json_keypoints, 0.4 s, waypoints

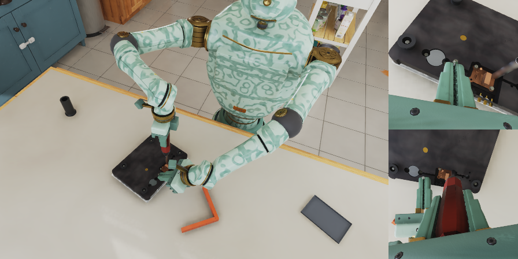R 538 -177 936, 0 0 -100, -98 -18 0, 30. L 608 -158 806, 0 -78 -63, -100 0 0, 3. Base. Camera 1017 98 1671, -59 -21 -78, -39 92 4
{"right": {"points": [538.0, -177.1, 1056.4, 562.6, -172.5, 936.5, 513.9, -181.3, 936.4]}, "left": {"points": [608.0, -65.2, 882.2, 597.1, -158.2, 806.3, 619.7, -158.2, 806.4]}, "base": [0.0, 0.0, 0.000]}

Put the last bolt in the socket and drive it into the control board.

{"right": {"points": [539.3, -177.2, 1064.4, 558.6, -173.8, 944.4, 519.5, -180.5, 944.5]}, "left": {"points": [609.2, -63.7, 878.5, 597.2, -155.9, 801.8, 622.0, -155.9, 801.8]}, "base": [0.0, 0.4, 0.000]}
